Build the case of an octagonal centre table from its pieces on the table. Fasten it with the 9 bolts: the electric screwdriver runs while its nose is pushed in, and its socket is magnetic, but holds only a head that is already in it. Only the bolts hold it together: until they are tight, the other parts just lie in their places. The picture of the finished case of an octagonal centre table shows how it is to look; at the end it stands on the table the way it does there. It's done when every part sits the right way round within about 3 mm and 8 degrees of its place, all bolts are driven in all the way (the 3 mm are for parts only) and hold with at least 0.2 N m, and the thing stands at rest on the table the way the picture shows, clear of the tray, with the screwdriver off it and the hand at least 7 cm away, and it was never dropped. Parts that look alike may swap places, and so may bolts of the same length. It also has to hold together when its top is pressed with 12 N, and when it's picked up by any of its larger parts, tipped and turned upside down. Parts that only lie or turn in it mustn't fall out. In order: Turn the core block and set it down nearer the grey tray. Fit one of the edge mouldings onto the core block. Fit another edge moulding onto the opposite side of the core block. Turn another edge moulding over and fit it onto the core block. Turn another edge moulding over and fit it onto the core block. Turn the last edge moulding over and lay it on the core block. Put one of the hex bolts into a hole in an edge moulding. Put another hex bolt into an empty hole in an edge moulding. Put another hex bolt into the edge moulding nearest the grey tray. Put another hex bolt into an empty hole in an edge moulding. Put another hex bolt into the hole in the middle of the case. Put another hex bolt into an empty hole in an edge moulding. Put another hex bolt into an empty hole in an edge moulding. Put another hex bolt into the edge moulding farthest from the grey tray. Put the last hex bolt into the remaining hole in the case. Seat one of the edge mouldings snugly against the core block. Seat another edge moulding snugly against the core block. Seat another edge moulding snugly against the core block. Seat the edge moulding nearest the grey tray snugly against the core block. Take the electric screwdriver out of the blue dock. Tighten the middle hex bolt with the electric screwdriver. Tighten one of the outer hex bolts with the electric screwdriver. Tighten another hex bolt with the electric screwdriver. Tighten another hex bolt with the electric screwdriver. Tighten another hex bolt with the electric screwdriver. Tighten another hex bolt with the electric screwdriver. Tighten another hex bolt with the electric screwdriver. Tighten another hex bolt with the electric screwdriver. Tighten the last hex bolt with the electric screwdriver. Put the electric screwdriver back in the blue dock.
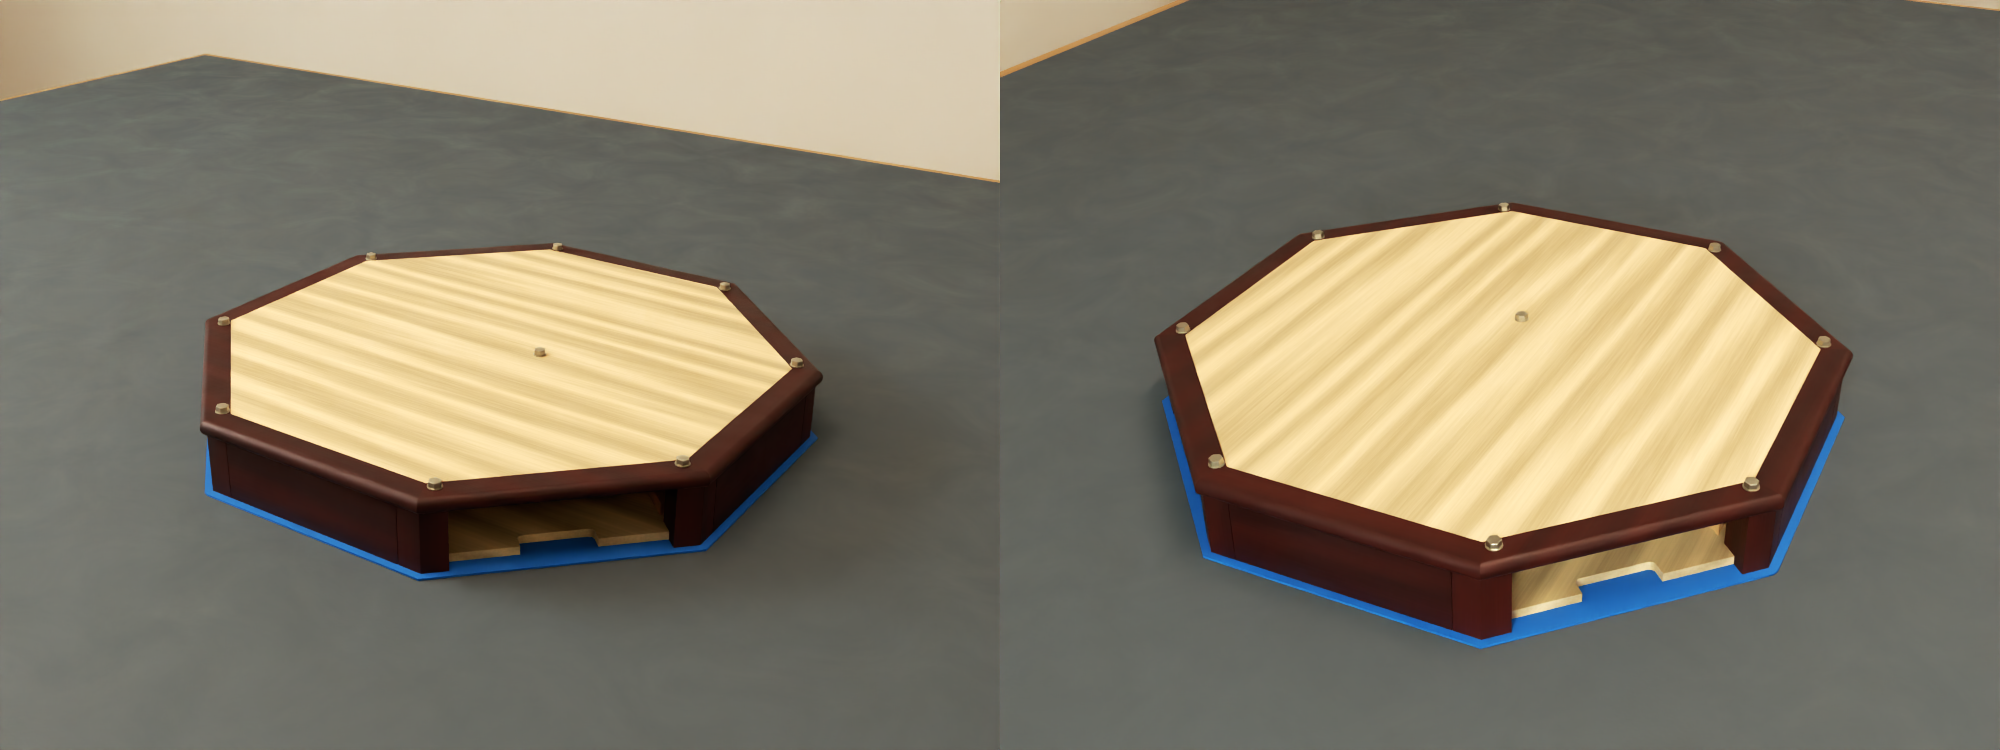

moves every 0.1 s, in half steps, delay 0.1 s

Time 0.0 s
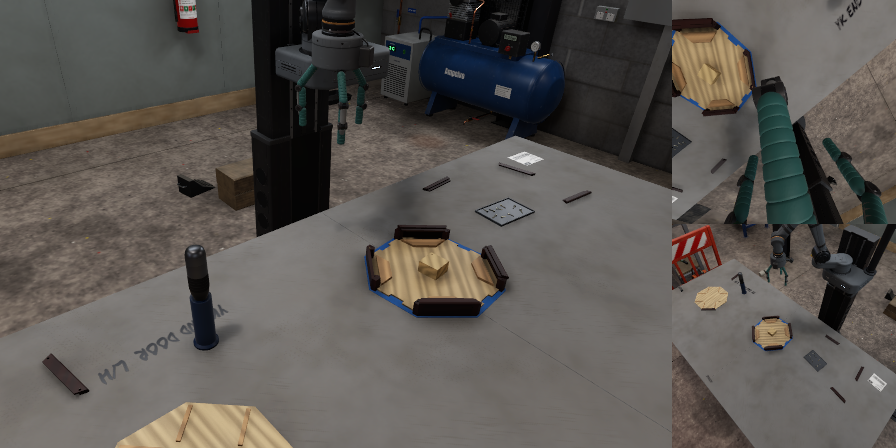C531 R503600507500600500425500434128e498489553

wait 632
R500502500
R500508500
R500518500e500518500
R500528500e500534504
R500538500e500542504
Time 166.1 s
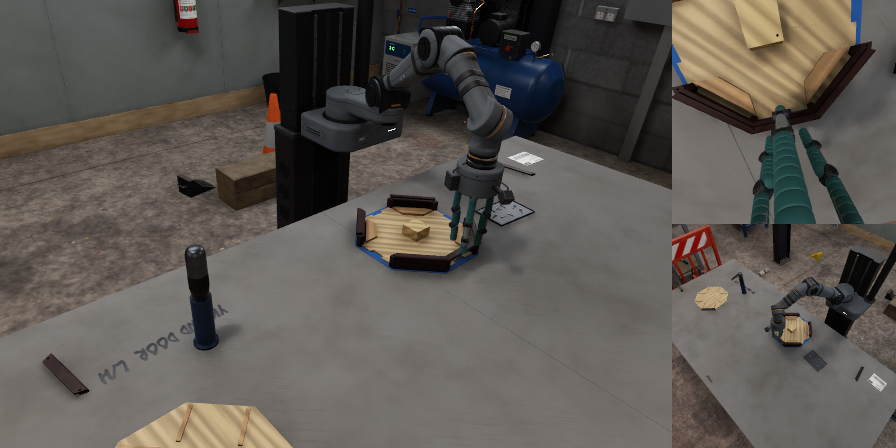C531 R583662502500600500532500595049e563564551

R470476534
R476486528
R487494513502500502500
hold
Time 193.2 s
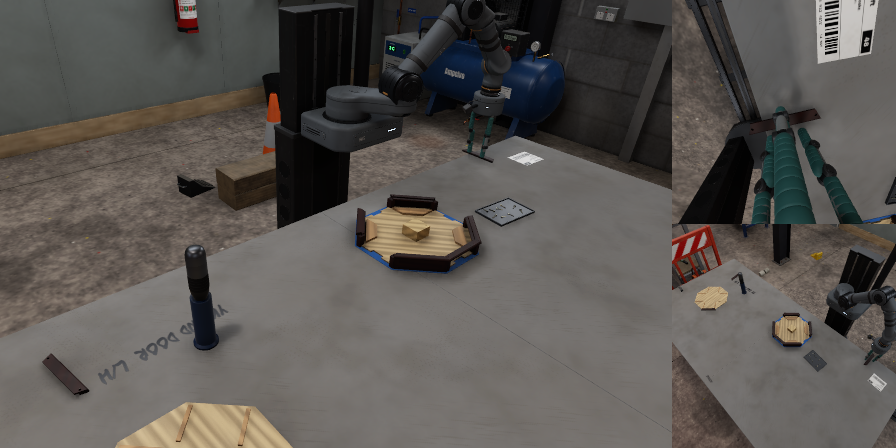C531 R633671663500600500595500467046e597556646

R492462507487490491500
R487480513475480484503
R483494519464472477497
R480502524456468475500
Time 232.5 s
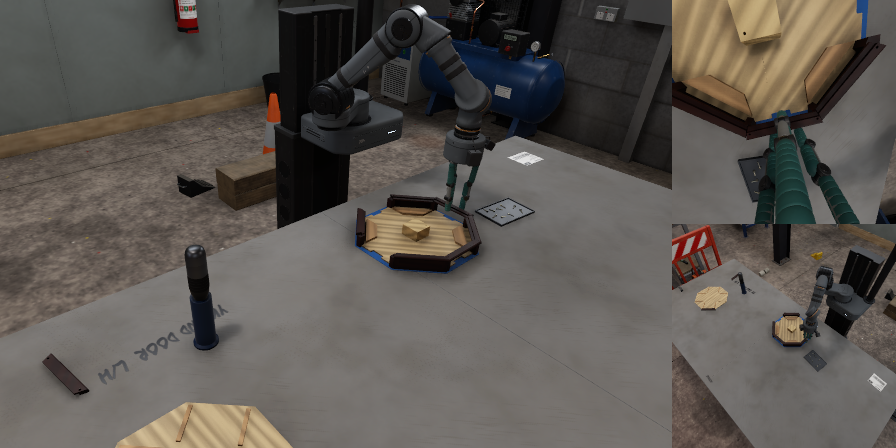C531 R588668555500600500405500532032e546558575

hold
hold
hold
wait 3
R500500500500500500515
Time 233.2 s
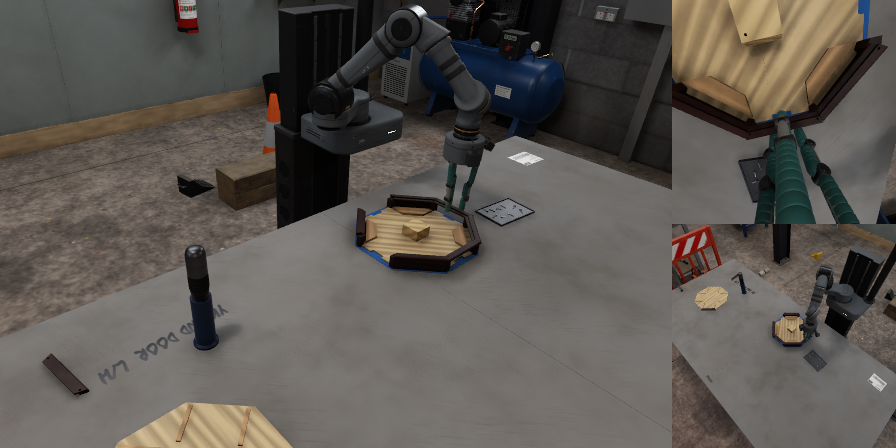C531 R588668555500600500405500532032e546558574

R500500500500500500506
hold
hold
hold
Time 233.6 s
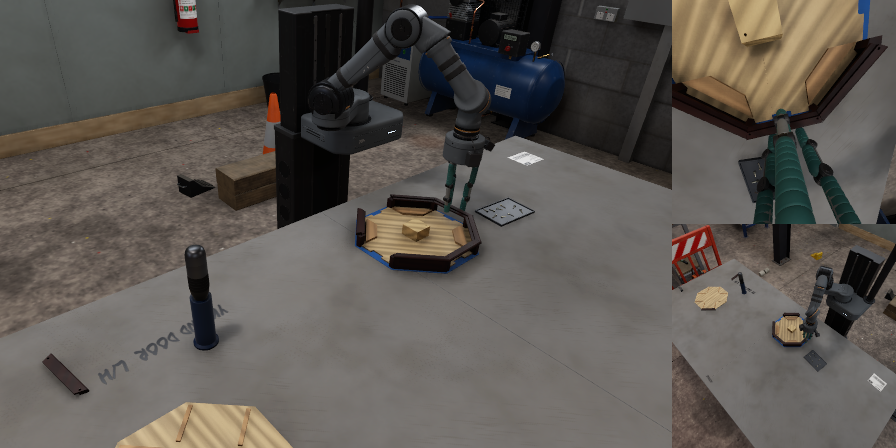C531 R588668555500600500405500532038e546558574

hold
R500500500500500500506
hold
hold
hold
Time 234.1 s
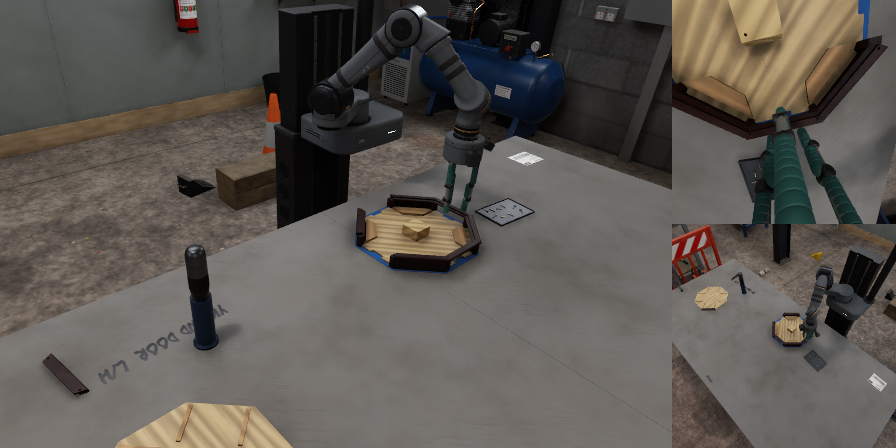C531 R588668555500600500405500532044e546558574

hold
R500498500
R498488500
R498470500500500500505
R489462491
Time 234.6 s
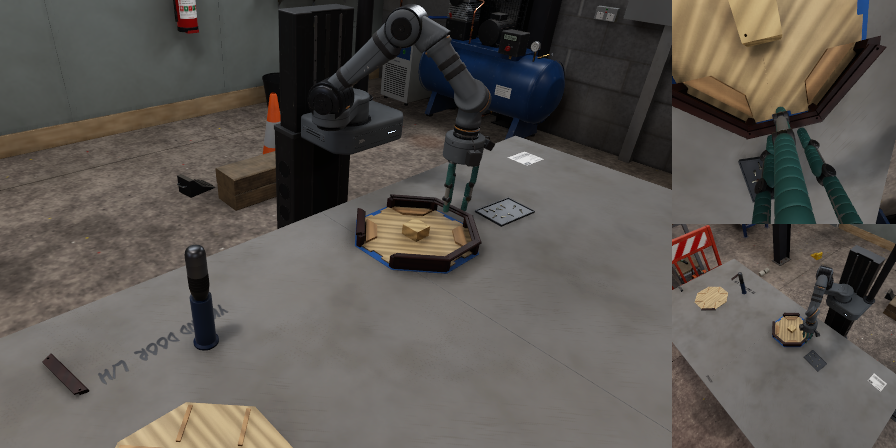C531 R588667555500600500405500532044e545557575

R474464478
R466472470500500502497
R466478470
R474488478
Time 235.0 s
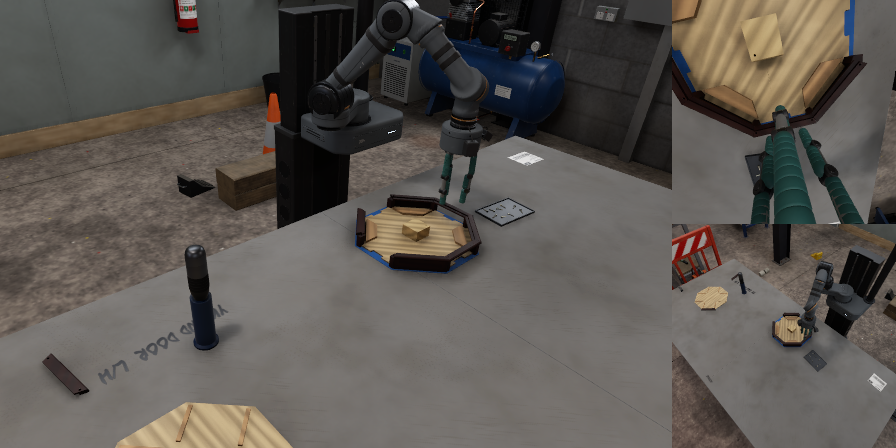C531 R583659551500600500405500532048e540553575

R487494489
hold
hold
hold
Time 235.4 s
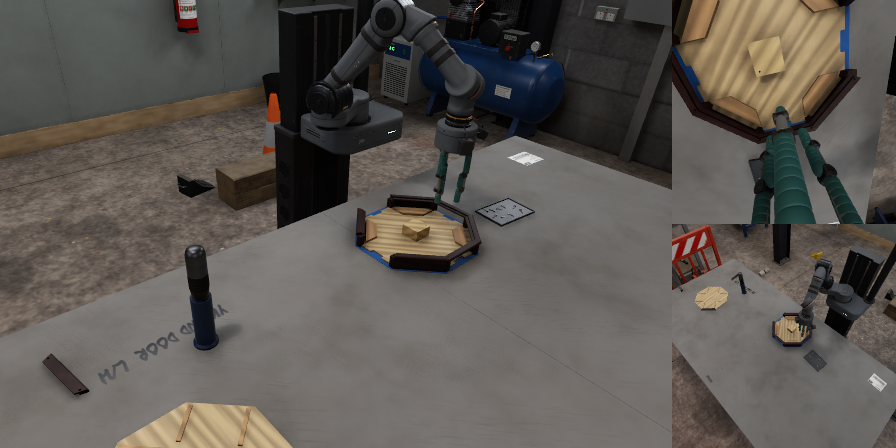C531 R579658548499600500405499532046e537552574

hold
hold
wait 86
B500498500
B500493500
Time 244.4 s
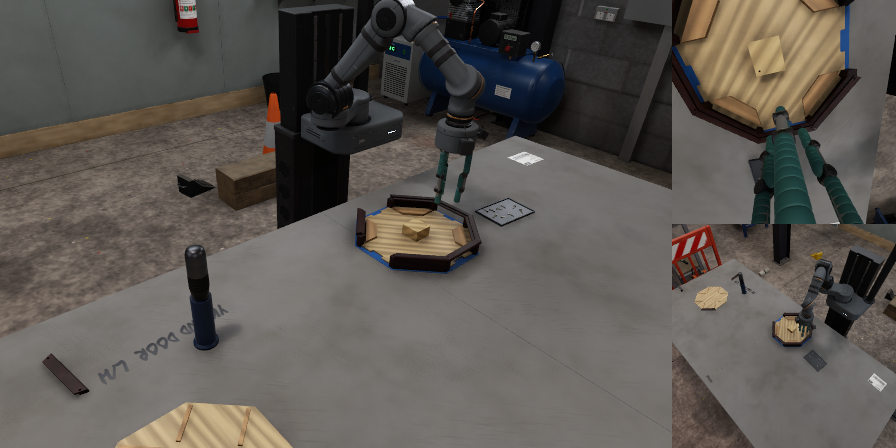C531 R580658548499600500405499532046e537552574

B500485500
B500477500
B500469500
B500463500
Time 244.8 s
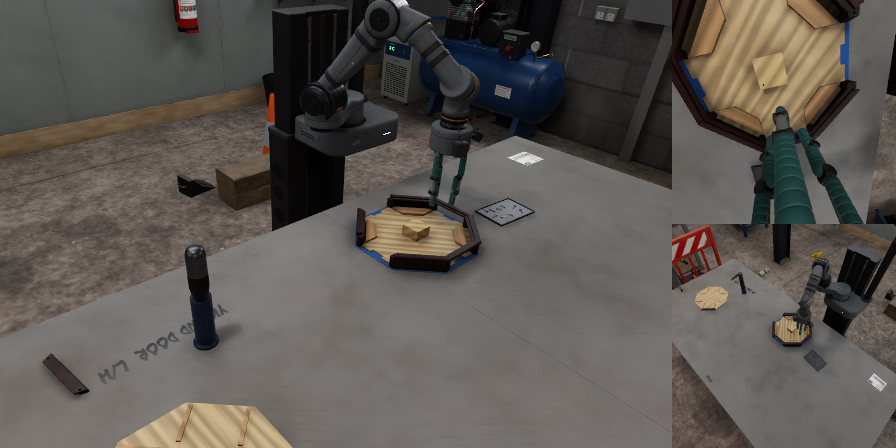C531 R574658543499600500405499532046e533552570

B500457500
B500451500
B500446501
B500442501
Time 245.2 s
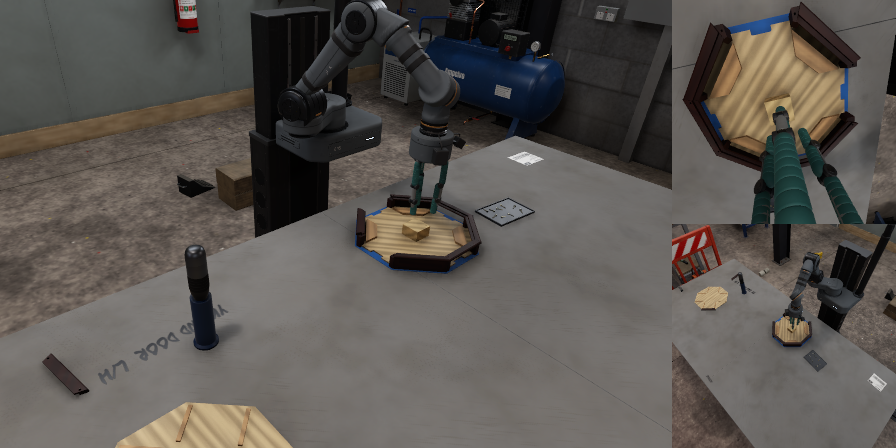C531 R559658530499600500405499532046e519552558

B500438500
B500434500
B500431500
B500430500
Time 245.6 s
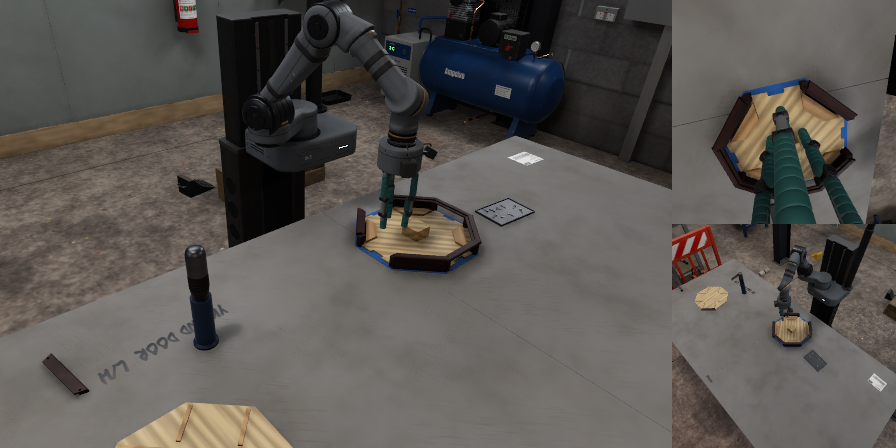C531 R538658512499600500405499532046e498552540

B500430500
B500430501
B500430501
B500431500
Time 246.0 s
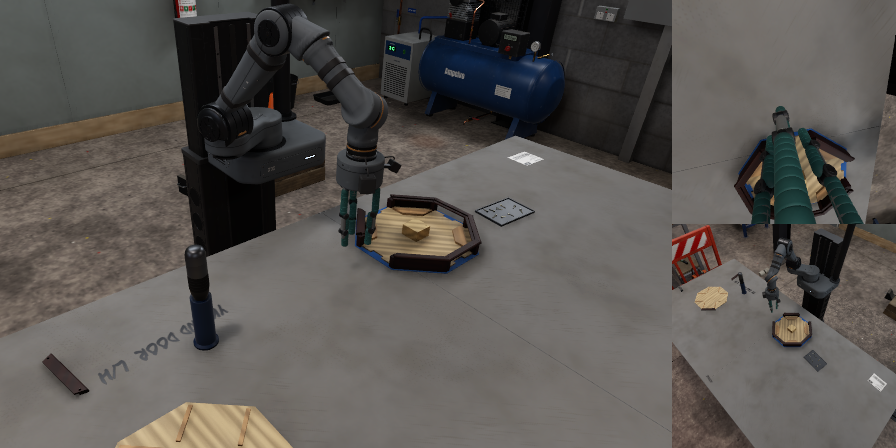C531 R515658492499600500405499531046e475552520

B500434500
B500437500
B500441500
B500445500
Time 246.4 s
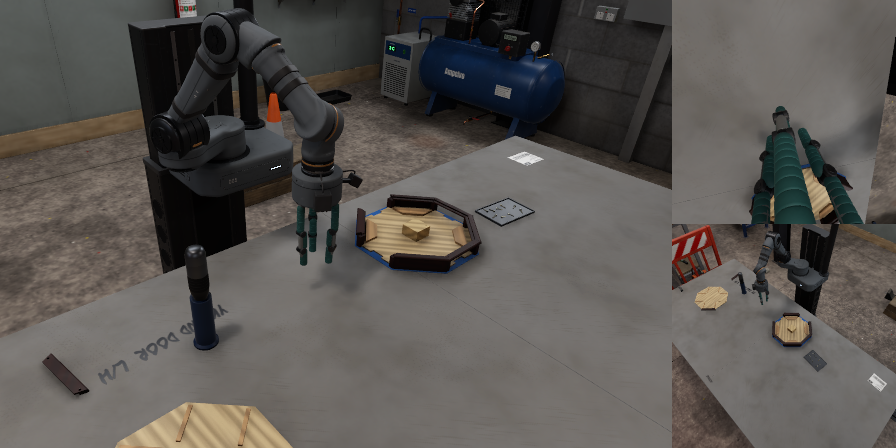C531 R493658473499600500405499531046e453552501

B500451501
B500457501
B500463500
B500470500
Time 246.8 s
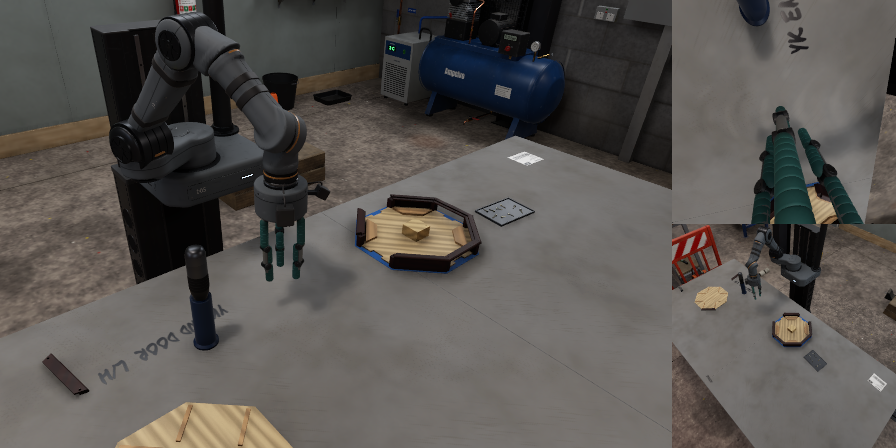C531 R477658459499600500405499531046e437552486

B500477500
B500484500
B500492500
hold
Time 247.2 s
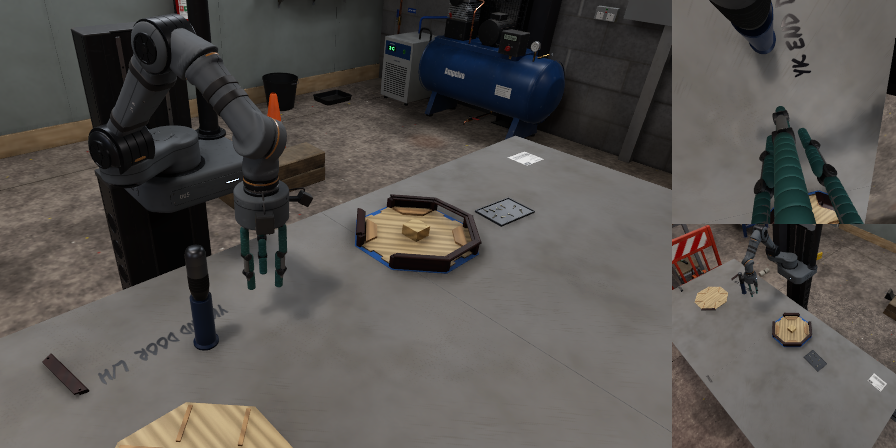C531 R470658453499600500405499531046e428552479

hold
hold
hold
hold
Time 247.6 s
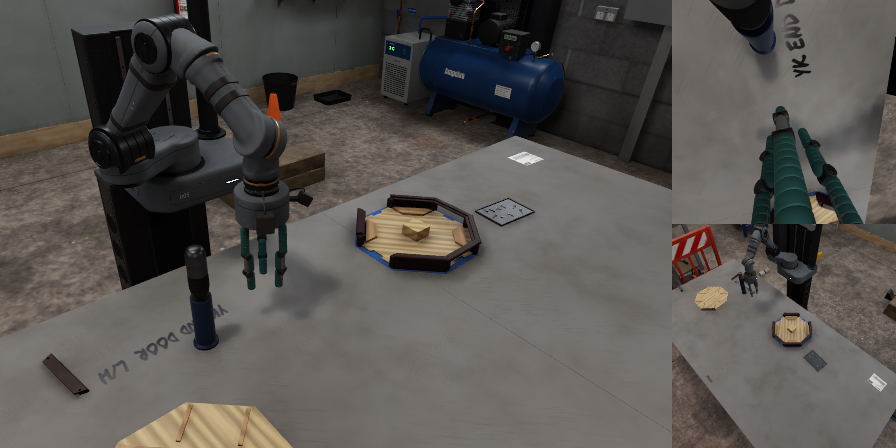C531 R471658453499600500405499531046e428552479

hold
hold
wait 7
R486500505
R465500513
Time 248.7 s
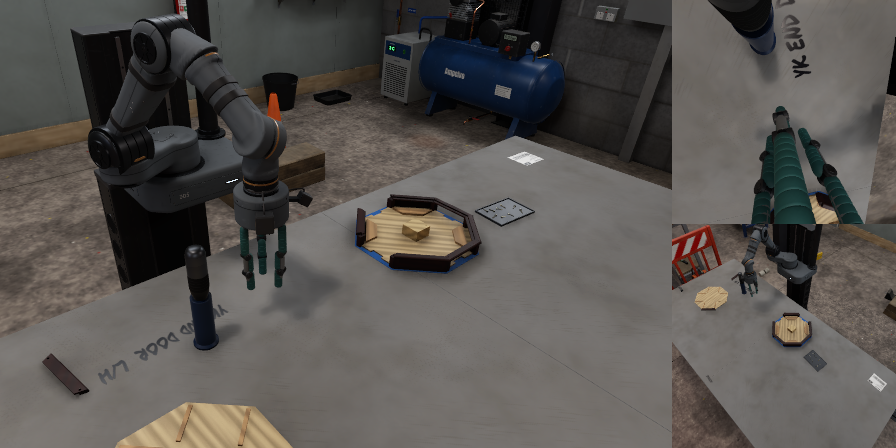C531 R470658453499600500405499531046e428552479

R439500520500498500500
R418502526500496500500
R408502529
R406500531502498500500
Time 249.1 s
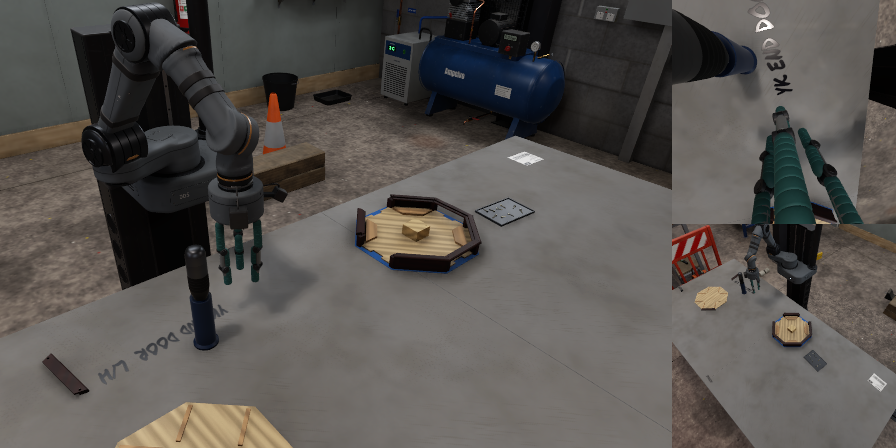C531 R456658458499600500404499530046e419549483

R408500529502496500500
R410502525
R413502514500498502500
R420502504500496502500
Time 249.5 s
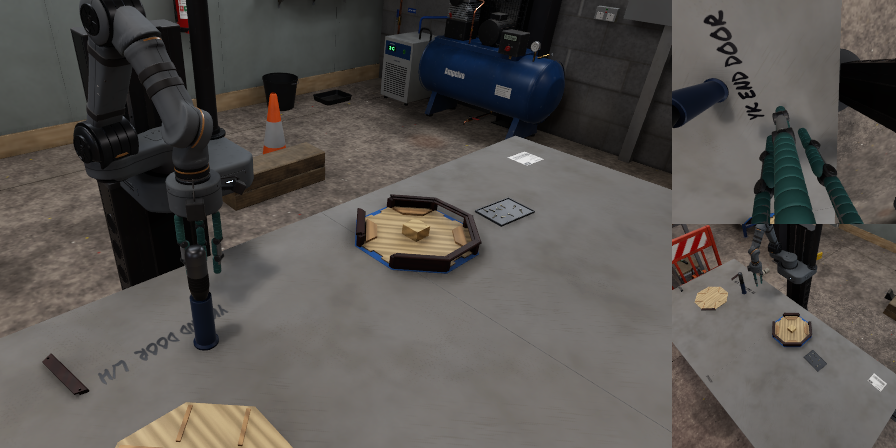C531 R435658464500600500404500528046e404544489

R425502491
R428504481502498502500
R433504467502496502500
R439504454500496502500
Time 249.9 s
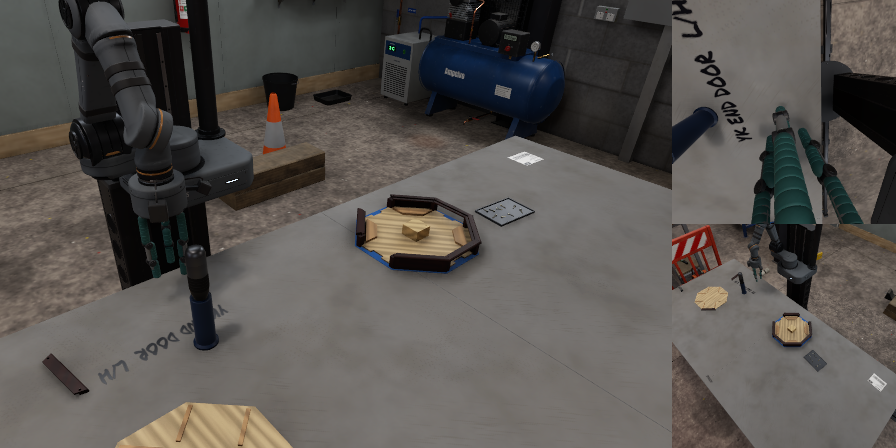C531 R419659461500600500403500525046e393542492

R444504442498496502500
R447504434498496502504
R452504423500496500500
R456504415
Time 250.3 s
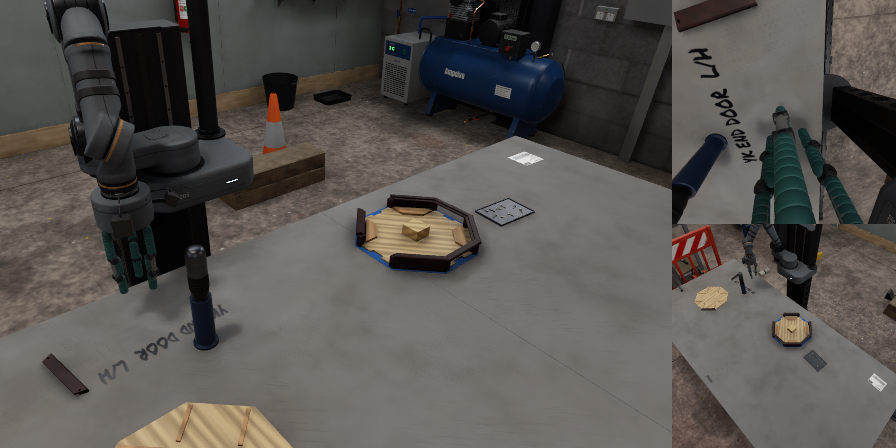C531 R407660448500600501402500522049e389544487

R457504411498498502496
R457504411498496502500e486530449
R457504411498494502500
R457502409
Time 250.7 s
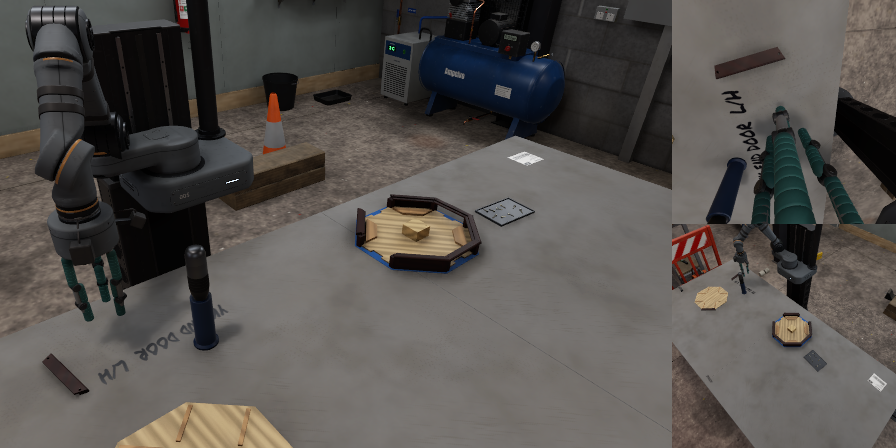C531 R397661429500600502402500519047e386549475

R459504407498496500500
R459504409498496500500
R458504413496496500500
R460504417496496502504
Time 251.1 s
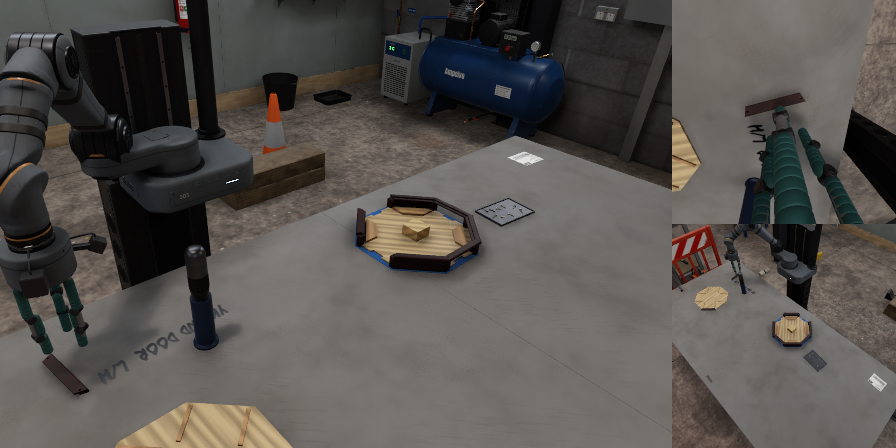C531 R388661409500600502401500516047e383557461

R471512438
R486520467498498500500
R495516488498500500497
hold
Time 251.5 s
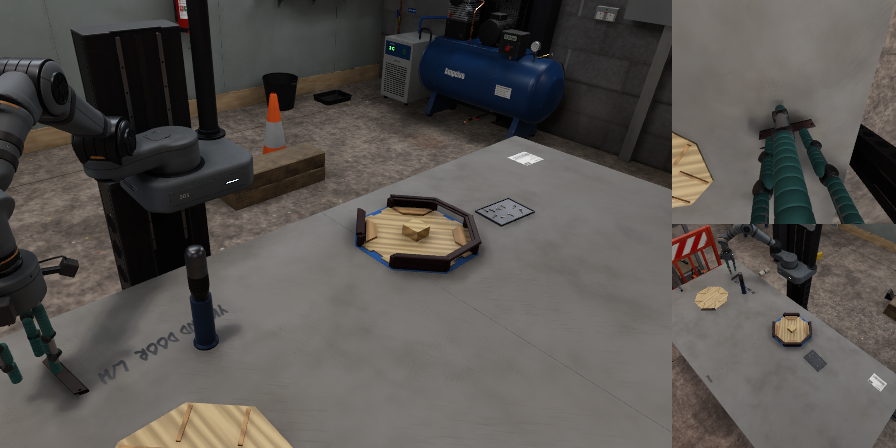C531 R382664399500600502401500514050e381565451

hold
hold
hold
hold
R500502500
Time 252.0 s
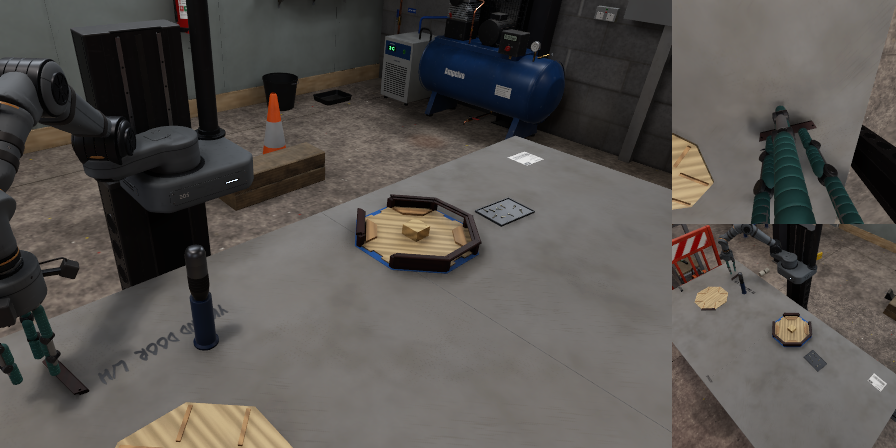C531 R383665398500600501401500515048e381565451

hold
R500500500
hold
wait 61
R507510510
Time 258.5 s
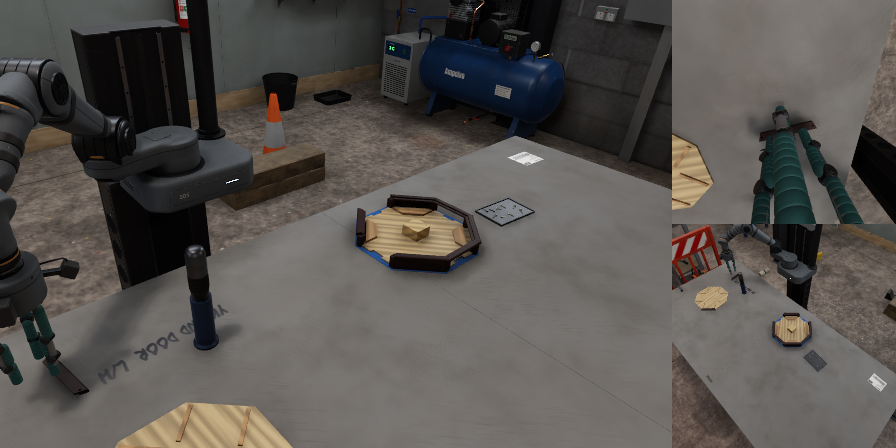C531 R383665398500600501401500515048e381565451

R516520523
R524528532
R527530536498500500500
R520530529
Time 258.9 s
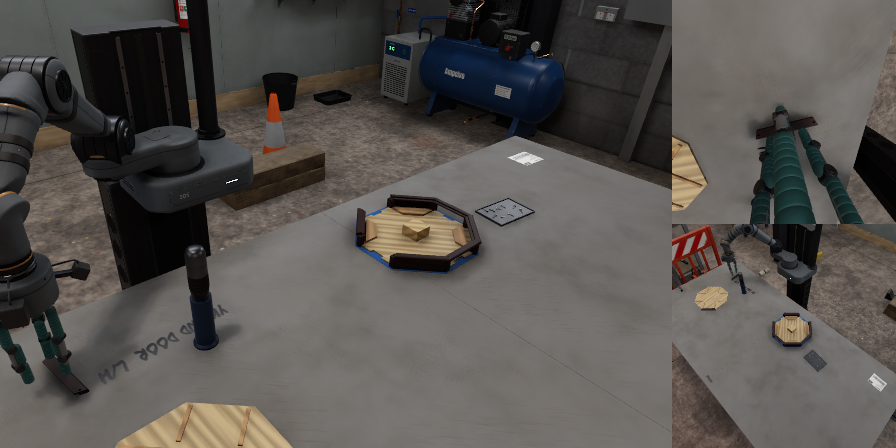C531 R386669403500600501401500515048e382564453

R513528517
R507524508
R502520502e498516496
R498512500
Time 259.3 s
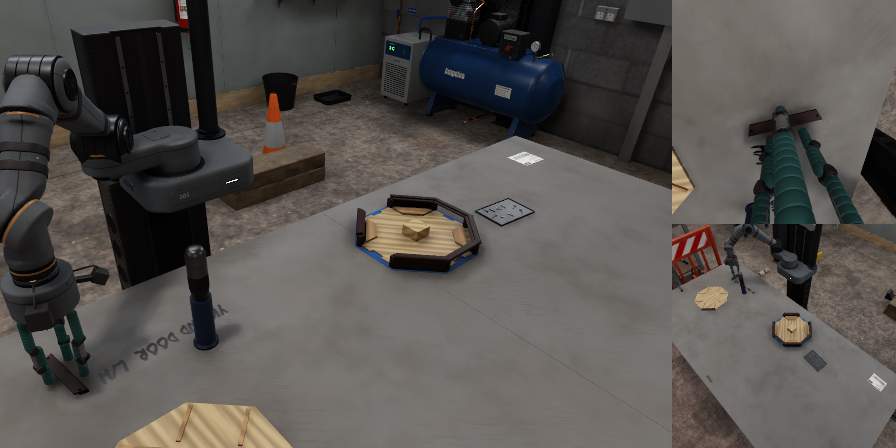C531 R389675407500600500401500515048e384565453

hold
hold
hold
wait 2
R500502500500498500475
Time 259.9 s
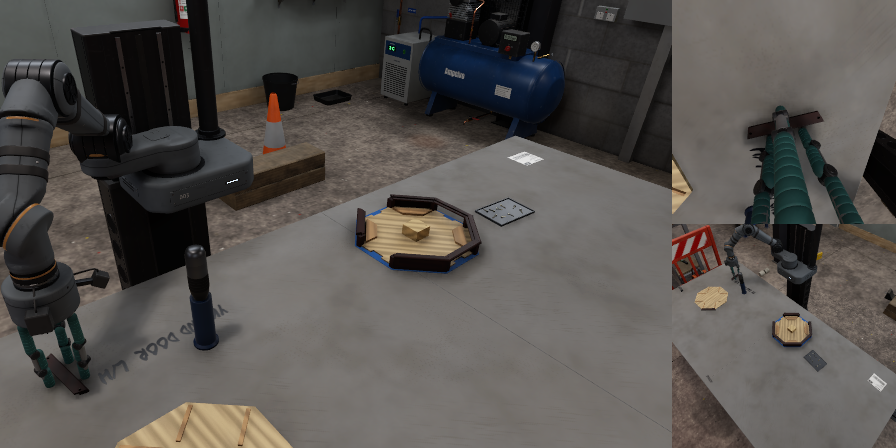C531 R389676407500600500401500515048e383566453

R500504500
hold
hold
hold
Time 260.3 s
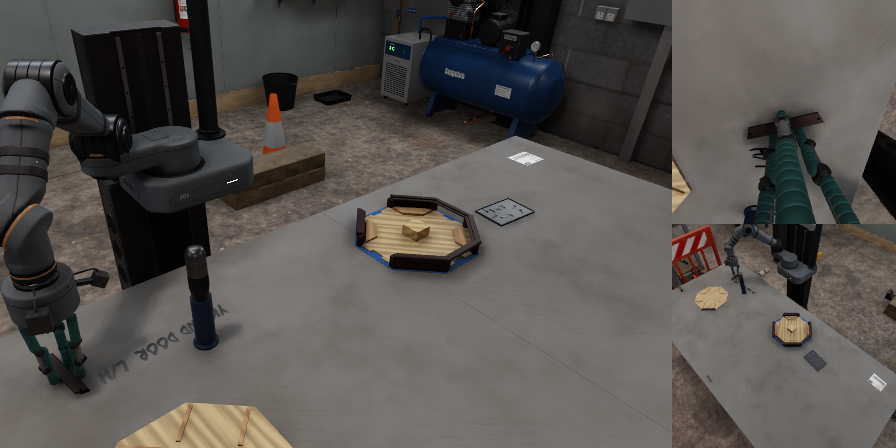C531 R389676407500600500401500514033e383566453

hold
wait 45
R500502498
R500492498
R500480500
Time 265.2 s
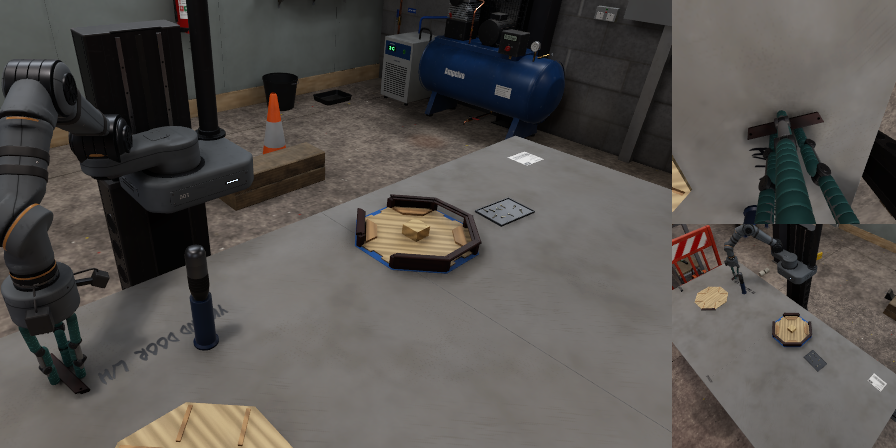C531 R389676407500600500401500514032e383566453

R500472502
R500472502
R500484500
hold
